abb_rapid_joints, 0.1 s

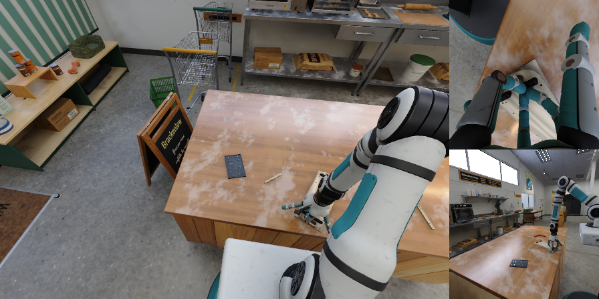R joints 21 40 132 -1 9 4, 391 -127 28, 0 0 -100, 92 -40 0, 3, tips 0 -8 133, 104 -34 137, 6 8 133, -6 8 133, -105 -34 136. Torso joints 720. Base. Camera 17 197 900, 61 9 -78, 15 -99 0
MoveAbsJ [20.9,39.6,131.9,-1.0,8.7,3.6], vmax, fine, tool0;
g_MoveTo 2.8;
Set_thumb [0.0,-8.2,132.8];
Set_index [104.0,-33.8,136.8];
Set_middle [6.5,7.9,132.6];
Set_ring [-6.1,7.6,133.1];
Set_little [-104.9,-33.8,136.3];
Set_torso [720.0];
Set_base [0.0,0.0,0.0];

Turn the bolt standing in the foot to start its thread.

MoveAbsJ [20.7,39.7,131.9,-0.7,8.8,30.0], vmax, fine, tool0;
g_MoveTo 0.0;
Set_thumb [0.0,-6.3,131.7];
Set_index [107.8,-35.0,132.8];
Set_middle [5.3,7.4,132.1];
Set_ring [-4.9,6.1,132.2];
Set_little [-107.9,-34.9,133.5];
Set_base [0.0,0.1,0.0];
